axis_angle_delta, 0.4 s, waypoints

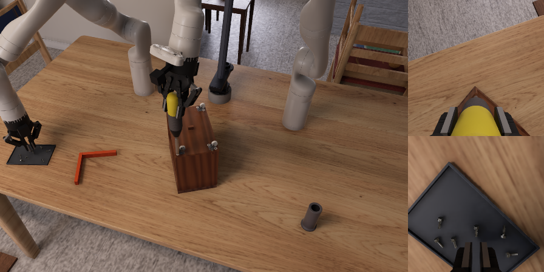R 540 -548 54, 0 0 -100, -87 49 0, 8. L 520 19 375, 28 -11 -95, -34 -94 1, 37. Camera 1150 309 967, -67 -22 -71, -32 95 1

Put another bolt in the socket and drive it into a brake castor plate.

right position: -0.1 -0.1 -2.8; rotation: 0.00 -0.01 -1.00 1.3; gripper: 0.9
left position: 0.0 0.0 -0.3; rotation: 0.78 0.62 -0.08 0.3; gripper: 2.5
